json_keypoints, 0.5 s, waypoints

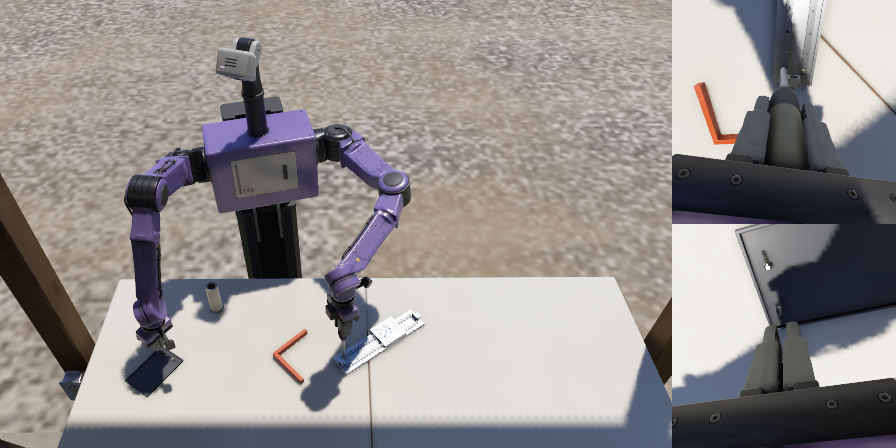R 421 -416 42, -16 -13 -98, 64 -77 0, 8. L 590 127 168, 0 0 -100, 96 27 0, 29. Base. Camera 1498 -100 1486, -70 16 -70, 24 97 -2
{"right": {"points": [439.3, -400.2, 159.3, 411.7, -404.9, 41.8, 429.4, -426.1, 41.7]}, "left": {"points": [590.1, 126.7, 287.7, 613.9, 133.5, 167.8, 566.5, 120.3, 167.7]}, "base": [0.0, 0.0, 0.000]}

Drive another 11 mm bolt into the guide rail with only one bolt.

{"right": {"points": [440.1, -400.2, 159.2, 412.0, -404.5, 41.7, 430.5, -426.6, 41.7]}, "left": {"points": [590.3, 127.2, 282.2, 600.2, 129.8, 162.3, 580.7, 124.3, 162.2]}}
